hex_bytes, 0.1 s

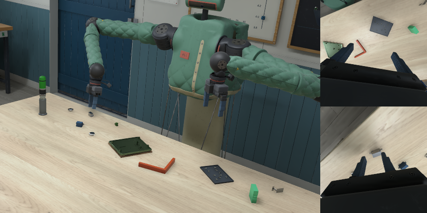R -319 842 2167, -7 98 -21, 54 -14 -83, 44. L 285 587 1605, 0 100 0, 43 0 -90, 110. Base. Camera 898, 3 35 94, 100 -9 0

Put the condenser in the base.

7CB81383683C95380B9A37FB803804800800800000800800800
